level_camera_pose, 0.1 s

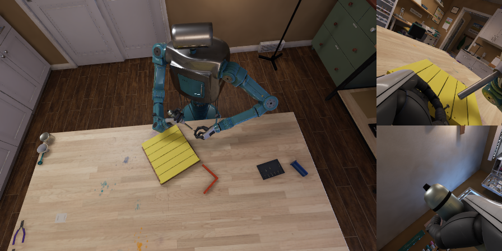R -86 876 560, 66 -38 65, 46 -48 -75, 0, tips 35 63 103, 20 37 69, 5 36 69. L -20 1057 491, -88 31 36, 36 -5 93, 0, tips 18 -40 106, 19 -53 107, 6 -45 63. Base. Camera 1157, -5 89 45, 100 6 0
R478719390566462565546452425000t500500500i500500500m500500500 L495764373412531536536495593000t500500500i500500500m500500500 B500500500

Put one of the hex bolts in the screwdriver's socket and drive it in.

Rt499501499i502509489m501510488 L495764373413529541540492591000t500496497i500503499m500500501
